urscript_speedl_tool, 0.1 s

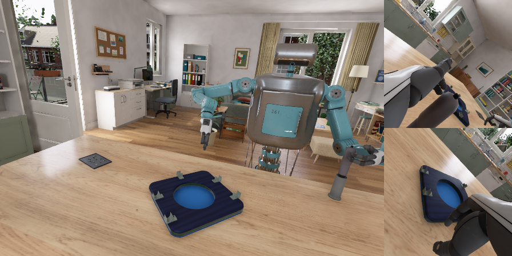R 94 374 887, 0 100 0, -23 0 -97, 21, tips 15 22 124, 15 72 125, 6 43 74. L 640 280 695, -89 0 46, 46 -3 89, 0, tips 64 -96 79, 23 -80 105, 5 -84 111. Base. Camera 497, 2 30 95, 100 -7 0

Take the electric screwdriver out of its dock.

speedl(in_tool([0.000, 0.000, 0.000, 0.00, 0.00, 0.00]), a=5) # right
rq_move(199) # right
set_thumb([0.000, 0.000, 0.000]) # right
set_index([0.000, 0.000, 0.000]) # right
set_middle([0.000, 0.000, 0.000]) # right
speedl(in_tool([0.000, 0.049, 0.054, 0.00, 0.00, 0.00]), a=5) # left
rq_move(255) # left
set_thumb([0.000, 0.000, 0.000]) # left
set_index([0.000, 0.000, 0.000]) # left
set_middle([0.000, 0.000, 0.000]) # left
set_base([0.000, 0.000, 0.00])
